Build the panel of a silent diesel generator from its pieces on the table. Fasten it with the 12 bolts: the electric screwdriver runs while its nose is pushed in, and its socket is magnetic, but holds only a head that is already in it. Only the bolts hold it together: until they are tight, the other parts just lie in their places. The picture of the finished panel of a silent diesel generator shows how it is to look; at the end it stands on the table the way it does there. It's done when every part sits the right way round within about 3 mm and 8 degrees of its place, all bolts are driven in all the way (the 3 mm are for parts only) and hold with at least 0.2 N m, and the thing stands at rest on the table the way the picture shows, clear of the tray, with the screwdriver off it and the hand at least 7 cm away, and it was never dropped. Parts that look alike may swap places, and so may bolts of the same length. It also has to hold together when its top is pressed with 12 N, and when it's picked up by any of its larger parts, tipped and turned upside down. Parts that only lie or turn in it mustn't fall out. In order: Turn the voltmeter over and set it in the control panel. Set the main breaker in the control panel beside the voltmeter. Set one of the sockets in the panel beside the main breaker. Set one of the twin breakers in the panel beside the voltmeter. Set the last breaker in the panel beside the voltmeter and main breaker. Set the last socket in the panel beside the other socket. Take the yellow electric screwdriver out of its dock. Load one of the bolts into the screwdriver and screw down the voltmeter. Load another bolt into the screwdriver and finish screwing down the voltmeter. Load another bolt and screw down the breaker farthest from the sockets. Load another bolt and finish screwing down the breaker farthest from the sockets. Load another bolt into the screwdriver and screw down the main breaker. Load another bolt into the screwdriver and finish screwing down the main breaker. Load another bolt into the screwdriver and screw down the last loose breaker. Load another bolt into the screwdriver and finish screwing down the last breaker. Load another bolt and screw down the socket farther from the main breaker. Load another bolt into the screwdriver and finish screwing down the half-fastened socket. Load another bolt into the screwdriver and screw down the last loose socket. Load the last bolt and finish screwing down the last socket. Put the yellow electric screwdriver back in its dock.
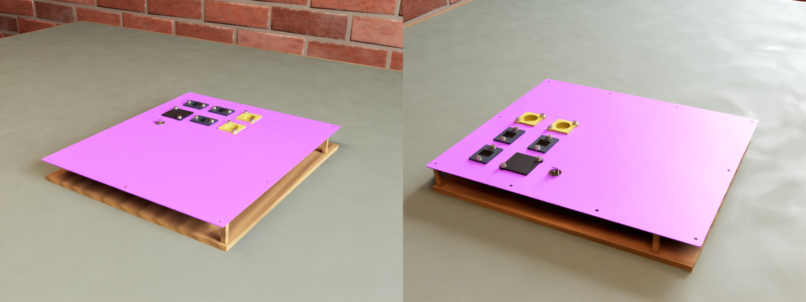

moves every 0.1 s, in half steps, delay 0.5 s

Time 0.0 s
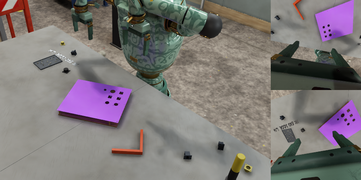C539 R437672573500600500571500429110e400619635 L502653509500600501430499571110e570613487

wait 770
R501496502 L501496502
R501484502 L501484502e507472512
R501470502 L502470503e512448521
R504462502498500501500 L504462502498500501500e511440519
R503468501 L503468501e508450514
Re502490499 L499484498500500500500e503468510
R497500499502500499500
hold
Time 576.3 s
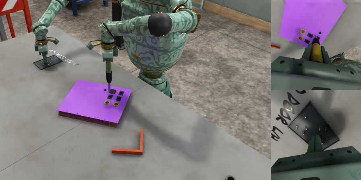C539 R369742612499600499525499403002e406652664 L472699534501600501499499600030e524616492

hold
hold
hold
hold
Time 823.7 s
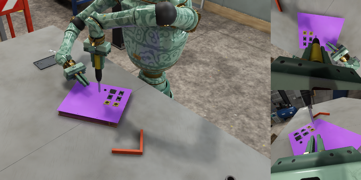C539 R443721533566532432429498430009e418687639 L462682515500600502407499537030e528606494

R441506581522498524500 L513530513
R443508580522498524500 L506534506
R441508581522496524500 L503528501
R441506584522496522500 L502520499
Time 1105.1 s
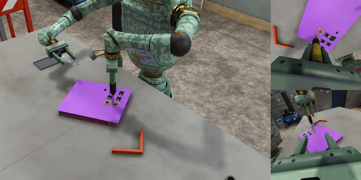C539 R420699552569520430429500430060e415680655 L478697509502600499499501600030e543629480

L503510501
hold
L504512500
hold
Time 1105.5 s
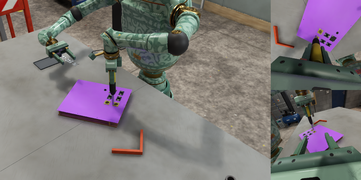C539 R420700553569520430429500430060e415680655 L478698510503600497499503600030e541629481

L502512499
hold
hold
L503512501
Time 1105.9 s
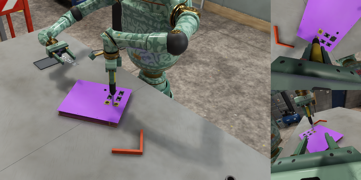C539 R420699553569520430429500430060e415680655 L478698510503600497499504600030e540629481

hold
L503512498503500501500
L505512497
L505512497504500502500
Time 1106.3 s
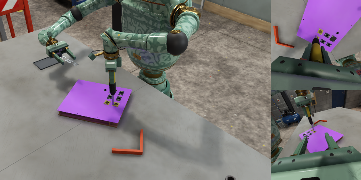C539 R420699553569520430429500430060e415680655 L478698510504600497499503600030e540629481

L505512497504500502500
L504512495505500501500
hold
hold
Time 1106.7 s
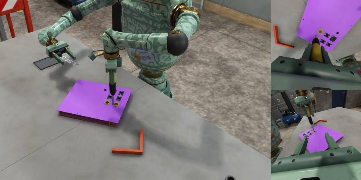C539 R420699553569520430429500430060e415680655 L478698510504600497499503600030e540629481

L503512501
hold
L503512501
hold
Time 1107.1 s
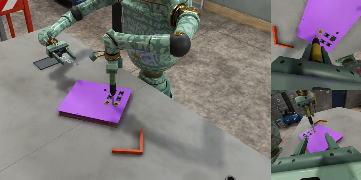C539 R420699553569520430429500430060e415680655 L478698509502600500499500600030e543630480

hold
L503514501
L503512501
hold
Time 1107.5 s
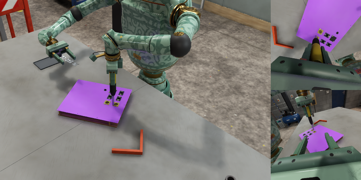C539 R420699553569520430429500430060e415680655 L478699509502600500499500600030e543630480

hold
L503512501
hold
L503514501
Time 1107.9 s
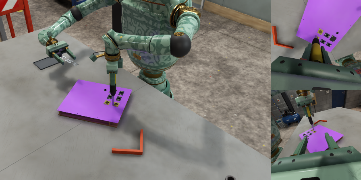C539 R420699553569520430429500430060e415680655 L478699509502600500499500600030e543631480

hold
hold
L503512501
hold
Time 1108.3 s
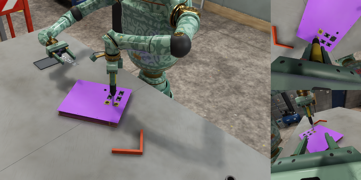C539 R420699553569520430429500430060e414680655 L479699509501600500499500600030e543631480

hold
hold
hold
hold
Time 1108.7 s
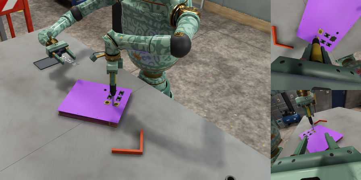C539 R420699553569520430429500430060e415680655 L479699509501600500499500600030e543631480

hold
Le497490502
hold
hold
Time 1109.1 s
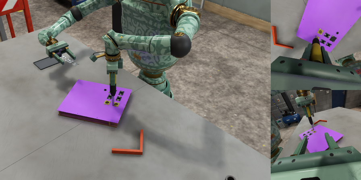C539 R420699553569520430429500430060e414680655 L479699509501600500499500600030e543631480

hold
hold
hold
hold
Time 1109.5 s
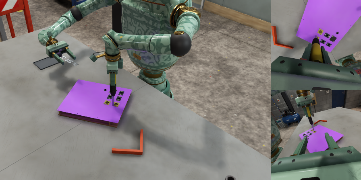C539 R420699553569520430429500430060e414680655 L479699509501600500499500600030e543629480

hold
hold
hold
hold
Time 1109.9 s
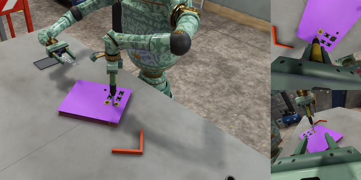C539 R420699553569520430429500430060e414680655 L479699509501600500499500600030e543629480

hold
hold
hold
hold
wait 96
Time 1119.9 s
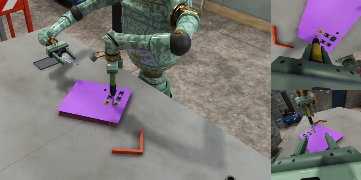C539 R420699553569520430429500430060e415680655 L479699509501600500499500600030e543629480

hold
hold
hold
hold
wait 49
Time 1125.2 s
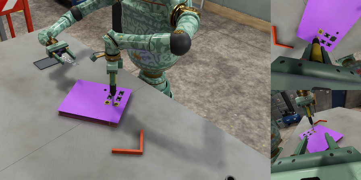C539 R420699553569520430429500430060e415680655 L479699509501600500499500600030e543629480

hold
hold
hold
hold
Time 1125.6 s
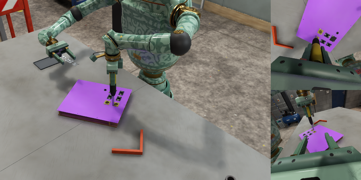C539 R420699553569520430429500430060e415680655 L479699509501600500499500600030e543629480

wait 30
L503508501
L503502501
L503488501
L503470501
L501452502
L499438503
L499440503
L500450500
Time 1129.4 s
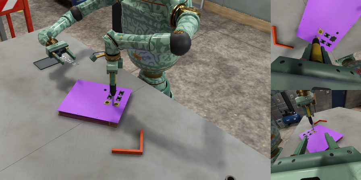C539 R420699552569520430429500430060e415680655 L478699509501600500499500600030e543628480

L501462497
L499474498
L500486500
hold
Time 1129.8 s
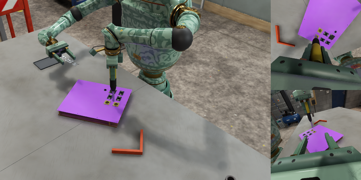C539 R420699552569520430429500430060e414680655 L479690509502600500499500600030e544623481

L501496502
hold
hold
hold
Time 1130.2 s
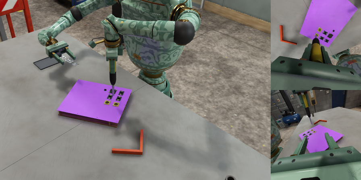C539 R420699552569520430429500430060e414680655 L478681509502600500499500600030e545618482

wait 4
B500508500
B500522500
L506498494501500502500 B500534500
B500541500
B500541500
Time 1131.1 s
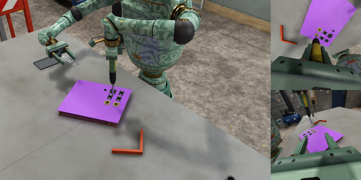C539 R419699552569520430429500430060e414680655 L478681509502600500499500600030e545617482

B500533500
B500519500
hold
hold
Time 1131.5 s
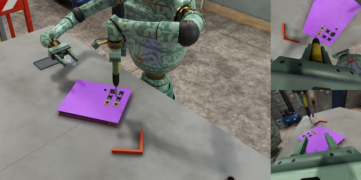C539 R423700548569520430429500430060e420680649 L482681505502600500499500600030e551617476

hold
hold
hold
hold
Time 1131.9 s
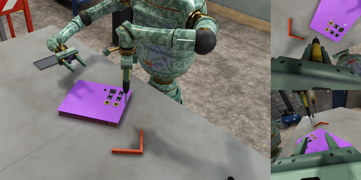C539 R436699536568520430429500430060e430680639 L495681492501600501499499600030e561618466

hold
L501498502
hold
hold
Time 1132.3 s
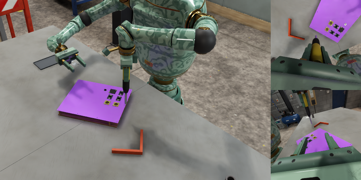C539 R435699536569520430429500430060e430680639 L494681493502600501499499600030e561618466

hold
hold
hold
hold
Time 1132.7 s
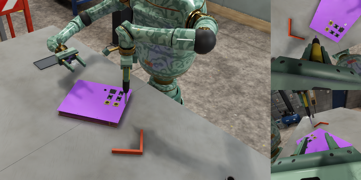C539 R435700537569520430429500430060e430680639 L494681493502600501499499600030e561618466

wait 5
L502496499
L508496493
L515496486
L532496472
L548494455
L562494444
L568494438
L572492436
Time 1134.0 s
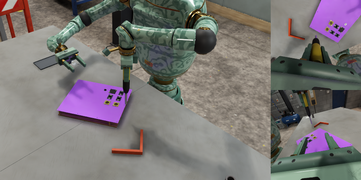C539 R435700537569520430429500430060e430680639 L494681492502600501499499600030e561618466

L572492436
L572492434
L573492431
L574492433
